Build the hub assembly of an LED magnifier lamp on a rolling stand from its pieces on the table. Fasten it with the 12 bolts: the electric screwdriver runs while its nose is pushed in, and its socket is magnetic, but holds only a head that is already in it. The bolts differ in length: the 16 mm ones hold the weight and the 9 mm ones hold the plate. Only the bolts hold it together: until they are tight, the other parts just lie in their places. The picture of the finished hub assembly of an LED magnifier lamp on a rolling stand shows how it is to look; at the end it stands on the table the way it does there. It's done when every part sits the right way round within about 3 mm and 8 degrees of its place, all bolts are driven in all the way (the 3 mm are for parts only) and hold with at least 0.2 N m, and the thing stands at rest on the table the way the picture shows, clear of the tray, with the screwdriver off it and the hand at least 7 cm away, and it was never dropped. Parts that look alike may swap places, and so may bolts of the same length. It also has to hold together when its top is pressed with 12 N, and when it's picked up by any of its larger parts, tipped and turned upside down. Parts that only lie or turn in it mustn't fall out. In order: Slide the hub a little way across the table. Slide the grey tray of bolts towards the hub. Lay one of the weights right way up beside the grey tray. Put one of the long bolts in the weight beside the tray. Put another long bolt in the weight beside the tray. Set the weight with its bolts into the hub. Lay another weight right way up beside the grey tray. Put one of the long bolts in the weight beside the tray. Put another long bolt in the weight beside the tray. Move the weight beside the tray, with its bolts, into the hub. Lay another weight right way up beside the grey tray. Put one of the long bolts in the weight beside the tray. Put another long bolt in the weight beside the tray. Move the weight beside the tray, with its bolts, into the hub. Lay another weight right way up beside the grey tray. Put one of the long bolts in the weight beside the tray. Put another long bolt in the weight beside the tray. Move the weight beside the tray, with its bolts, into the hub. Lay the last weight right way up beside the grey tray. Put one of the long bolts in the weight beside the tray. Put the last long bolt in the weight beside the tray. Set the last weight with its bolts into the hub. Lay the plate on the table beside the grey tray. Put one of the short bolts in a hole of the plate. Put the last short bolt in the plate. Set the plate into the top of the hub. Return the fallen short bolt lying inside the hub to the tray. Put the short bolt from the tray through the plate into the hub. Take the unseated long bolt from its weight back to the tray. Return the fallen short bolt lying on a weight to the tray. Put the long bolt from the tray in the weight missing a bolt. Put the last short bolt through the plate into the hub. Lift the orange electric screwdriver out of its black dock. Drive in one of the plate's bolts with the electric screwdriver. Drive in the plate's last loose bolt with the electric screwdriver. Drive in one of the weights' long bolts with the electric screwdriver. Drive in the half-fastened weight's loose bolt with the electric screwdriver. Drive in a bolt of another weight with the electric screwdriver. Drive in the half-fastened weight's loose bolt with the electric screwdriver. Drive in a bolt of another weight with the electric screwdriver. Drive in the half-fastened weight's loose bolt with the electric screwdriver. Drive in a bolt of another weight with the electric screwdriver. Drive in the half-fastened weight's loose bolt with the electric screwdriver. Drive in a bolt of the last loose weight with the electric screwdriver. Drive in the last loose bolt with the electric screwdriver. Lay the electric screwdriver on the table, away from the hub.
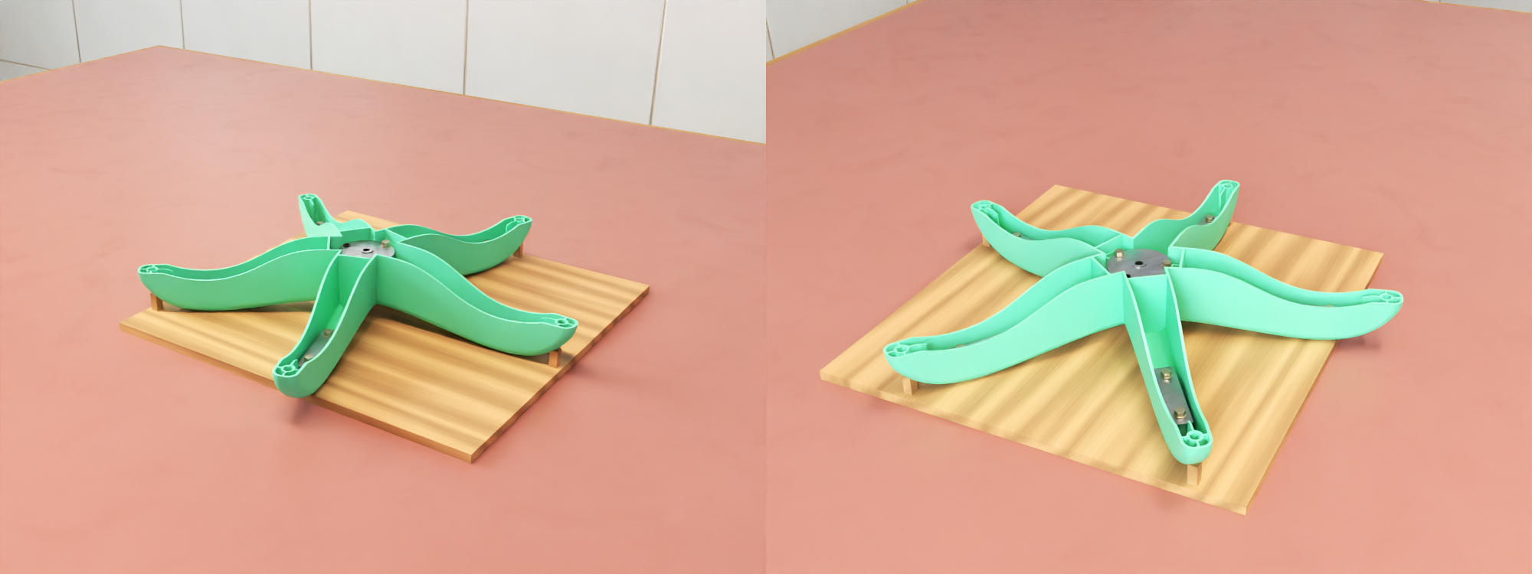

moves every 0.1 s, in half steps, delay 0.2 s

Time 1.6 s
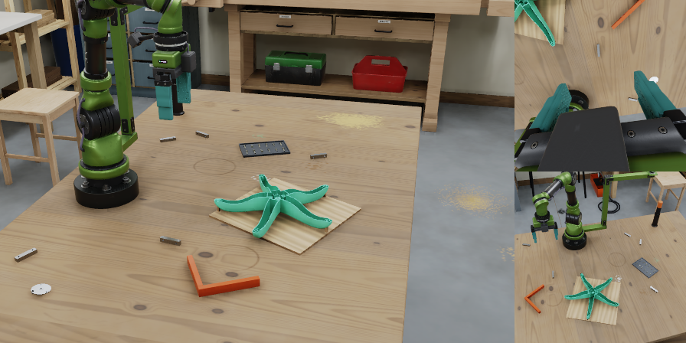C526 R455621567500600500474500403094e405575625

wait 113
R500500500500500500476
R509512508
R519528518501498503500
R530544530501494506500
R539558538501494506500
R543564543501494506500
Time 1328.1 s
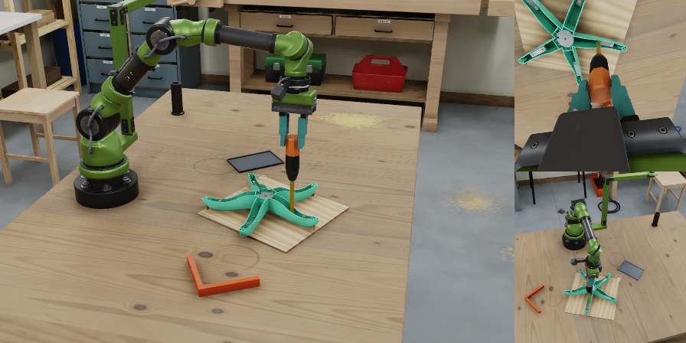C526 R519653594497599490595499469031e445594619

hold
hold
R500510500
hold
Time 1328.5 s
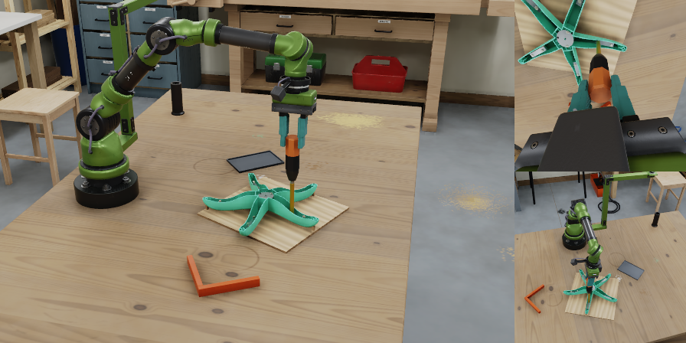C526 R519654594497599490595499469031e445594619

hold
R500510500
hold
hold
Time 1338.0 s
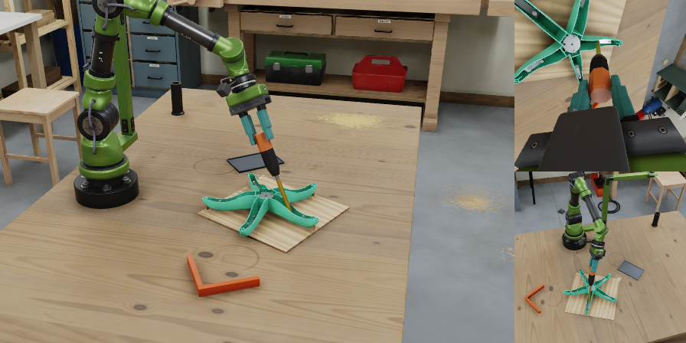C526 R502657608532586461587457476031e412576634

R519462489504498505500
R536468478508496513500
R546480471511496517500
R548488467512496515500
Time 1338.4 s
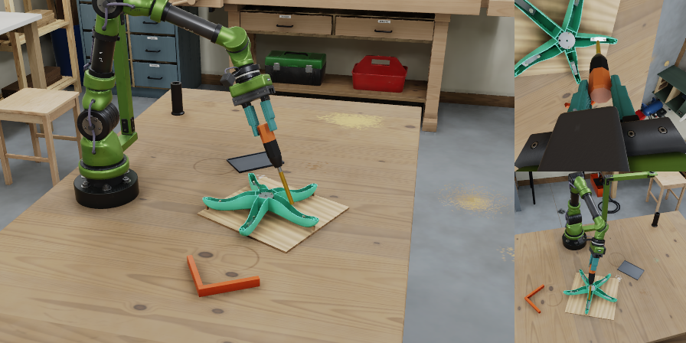C526 R506649605528589464590463476031e415576633

R542492473509496511500
R529494481506498509500
R514496490
R504498498
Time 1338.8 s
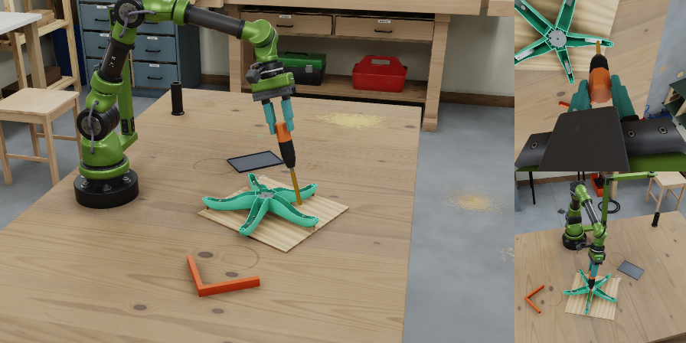C526 R514647600519594471593473476031e426580629

hold
hold
hold
hold
hold
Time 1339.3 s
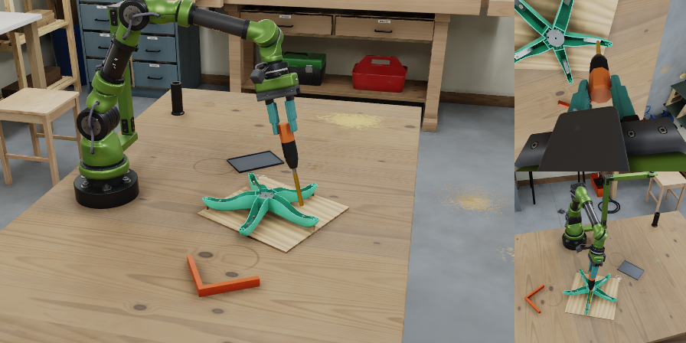C526 R515647599518594472594474475031e429581628

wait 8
R499506490500498500500
R499516483
R500520486
R500518493
R502514497
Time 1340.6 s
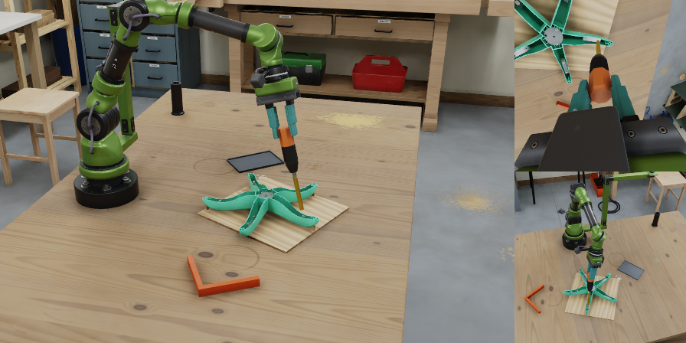C526 R515650597518594472594475476031e429582627

R501508498
R501502498501500498500
R504500498
R504500498500500500500
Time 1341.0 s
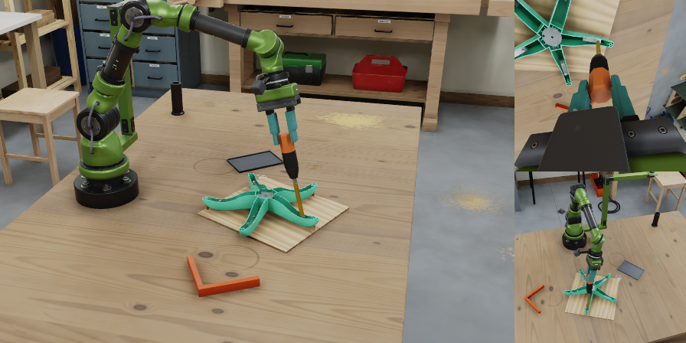C526 R516653596518594472594475476031e430582627

R504500498
R512496489506500506500
R522494481513500513500
R527494477513500516500
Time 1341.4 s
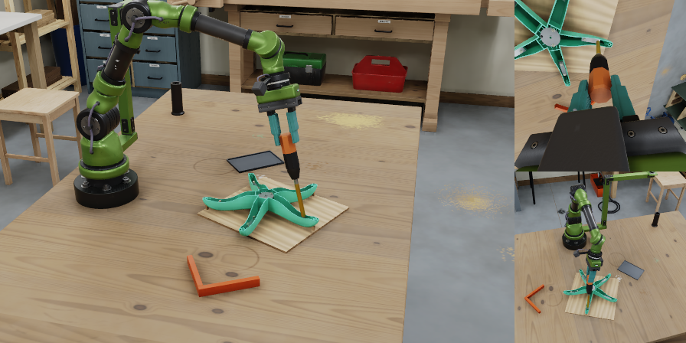C526 R517653596518595473594475476031e431583626

R528496476513500516500
R528496476513500516500
R528496476514500514500
R523498480511500512500
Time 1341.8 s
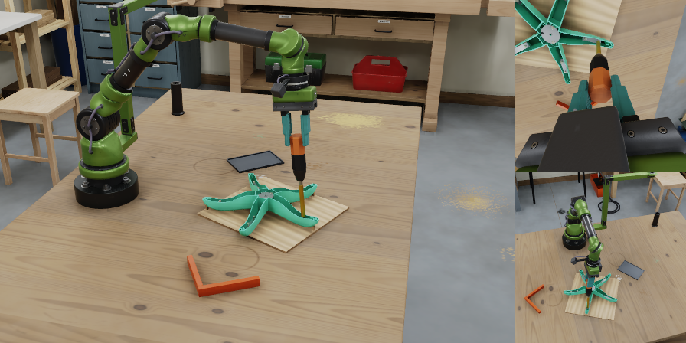C526 R522652591505599484596491474031e443591621

R517498485509500508500
R508498496
R497498505498500496500
R493498507
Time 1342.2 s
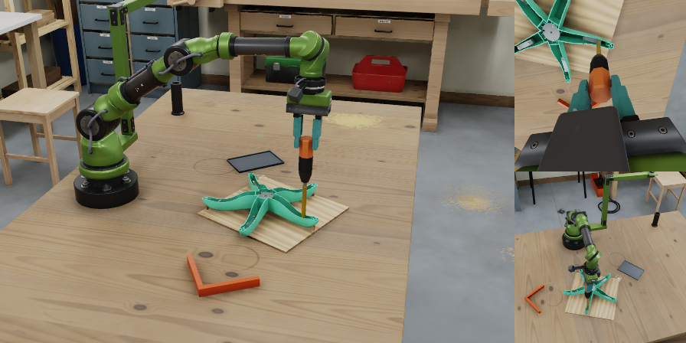C526 R527652587496600492596502474031e455605615

R498500503
R500500500500500500500
hold
hold
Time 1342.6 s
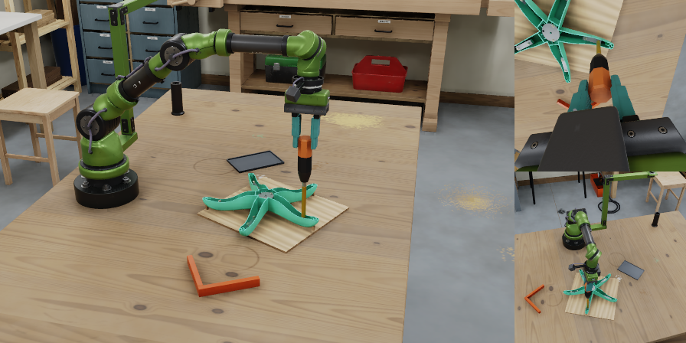C526 R526652588498599490597500474031e453602616

hold
hold
hold
hold
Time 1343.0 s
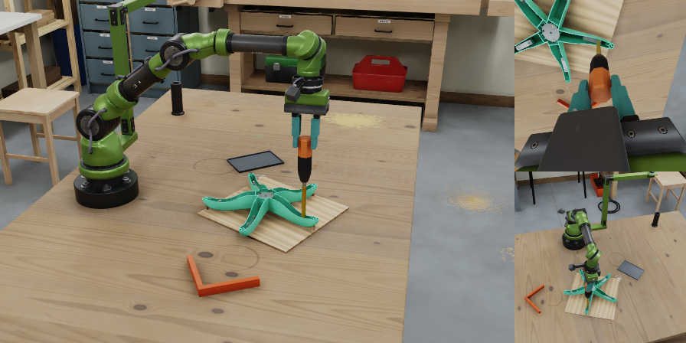C526 R526652588498599490597500474031e453602616

R502502501
R502506501
R500508500
R500510500
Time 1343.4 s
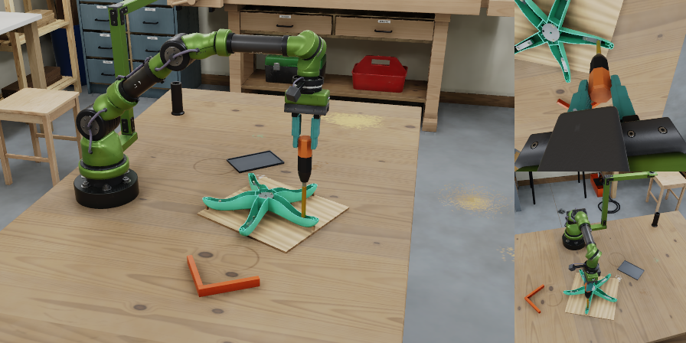C526 R526652588498599490596500474031e453602616

R500510500
R500510500
R500510500
hold
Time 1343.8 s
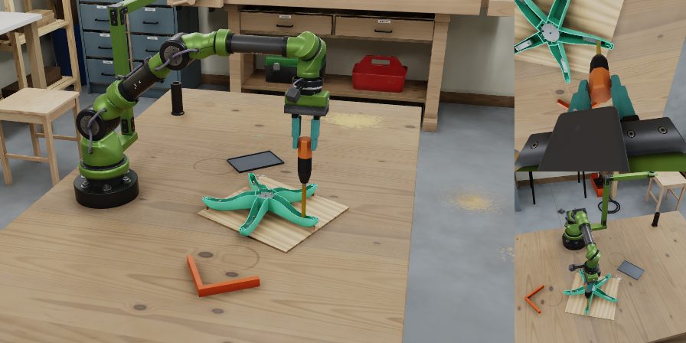C526 R526652588498599490597500474031e453602616

hold
hold
hold
R502510501
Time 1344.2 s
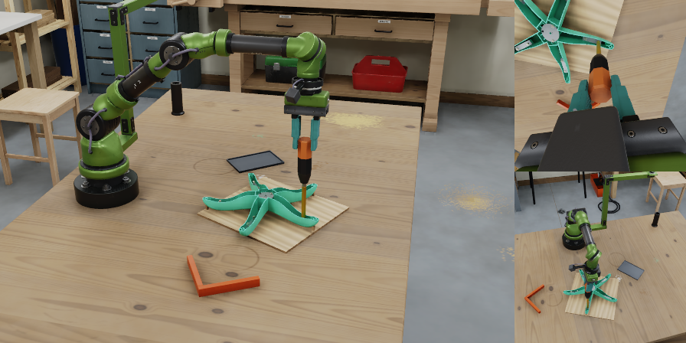C526 R526653588498599490597499474031e453602616

hold
hold
hold
R500510500
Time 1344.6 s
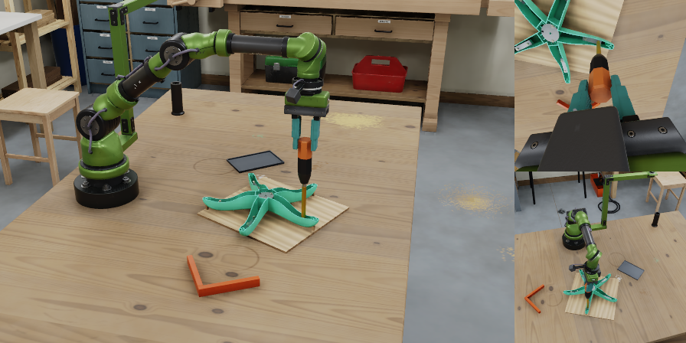C526 R526653588498599490597500474031e453602616

hold
hold
hold
hold
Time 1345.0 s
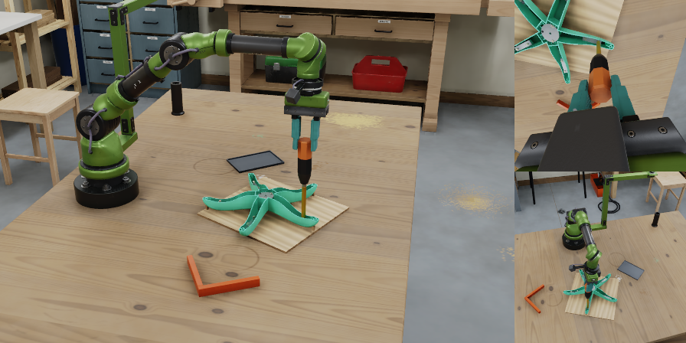C526 R526653588498599490597499474031e453602616

hold
hold
R500510500
hold
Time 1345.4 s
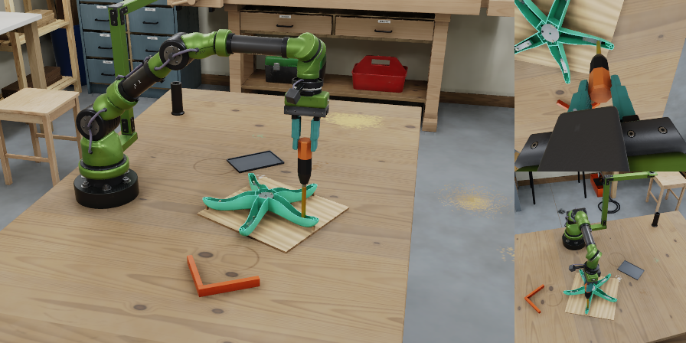C526 R526653588498599490597499474031e453602616

hold
hold
hold
R500510500
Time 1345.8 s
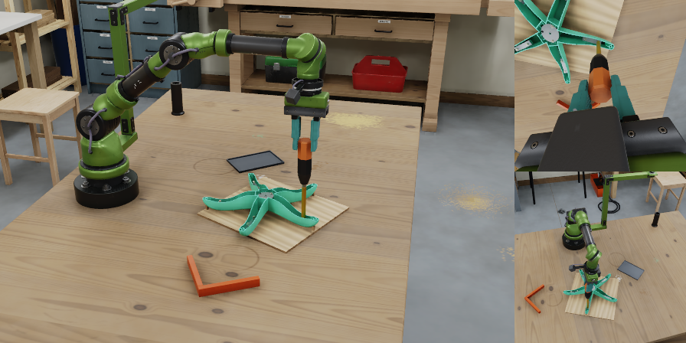C526 R526653588498599490597499474031e453602616

hold
hold
hold
hold
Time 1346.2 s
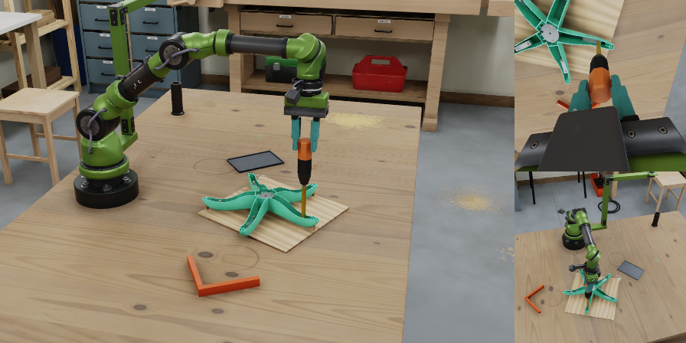C526 R526653588498599490597499474031e453602616

R500510500
hold
hold
hold
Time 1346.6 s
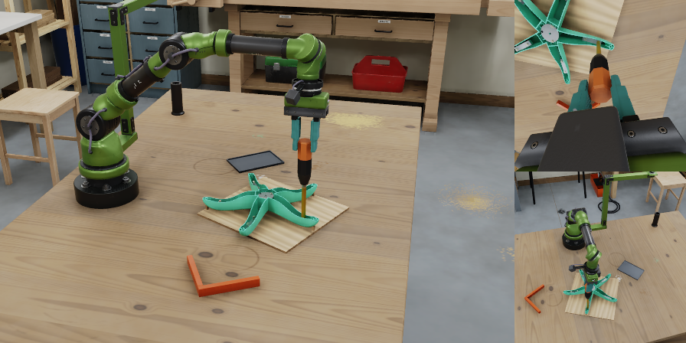C526 R526654588498599490597499474031e453602616

R500510500
hold
hold
hold
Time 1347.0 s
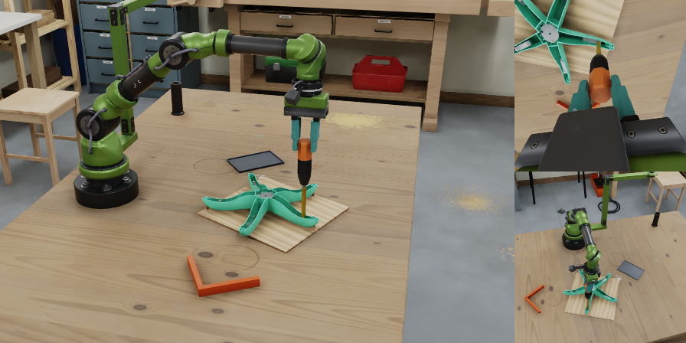C526 R526654588498599490597499474031e453602616

R502510501
hold
R500510500
hold
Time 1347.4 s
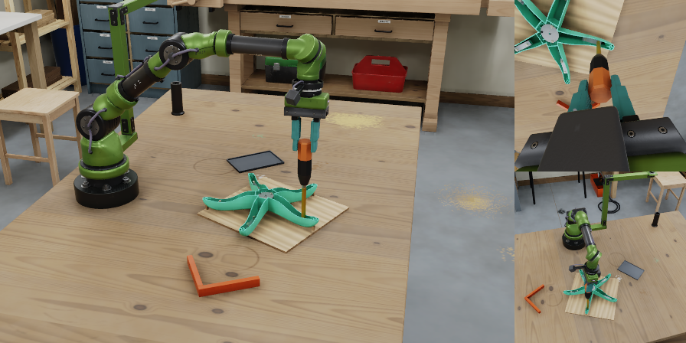C526 R526654588498599490597500474031e453602616

hold
hold
R500510500
hold
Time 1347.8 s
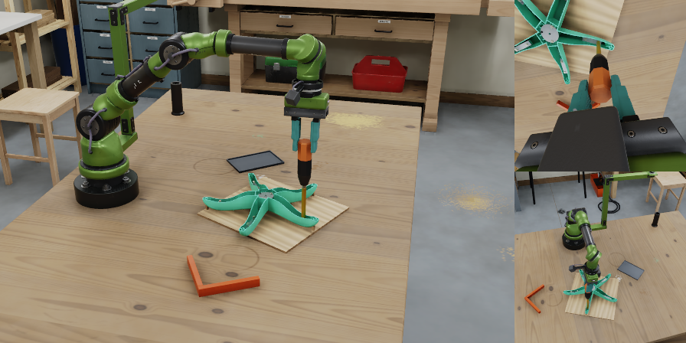C526 R526654588498599490597499474031e453602616

hold
hold
R500510500
hold
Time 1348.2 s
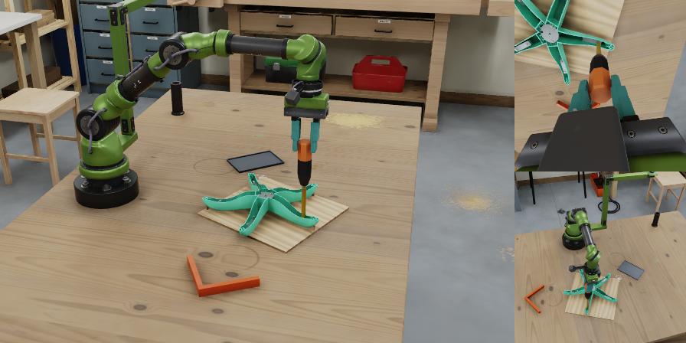C526 R526654588498599490597499474031e453602616

hold
R500510500
hold
R502512501
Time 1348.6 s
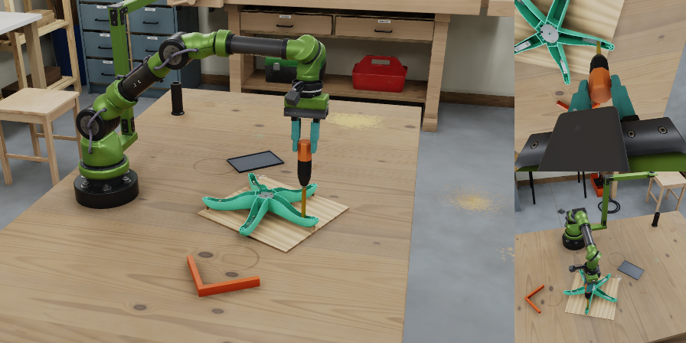C526 R526654588498599490597499474031e453602616

hold
R500512500
hold
hold
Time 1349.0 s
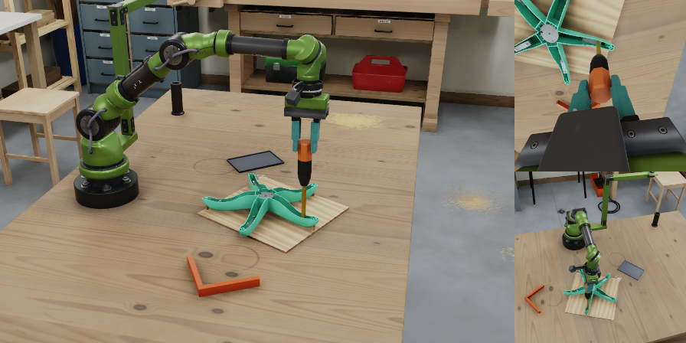C526 R526654588498599490597499474031e453602616

hold
hold
hold
R500510500
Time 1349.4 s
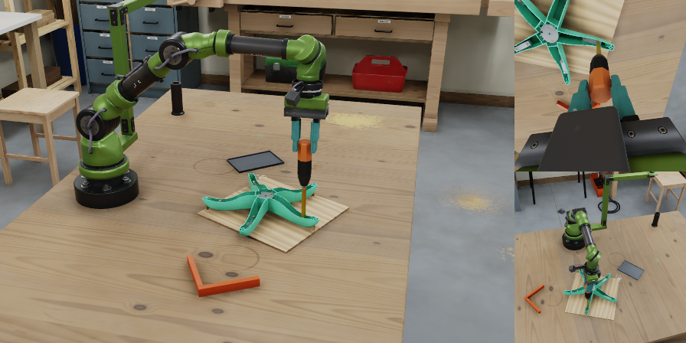C526 R526654588498599490597499474031e453602616

R500502500
R500496500
R502498501
R497500505498500496500
R487500513494500491500
R478500519490500486500
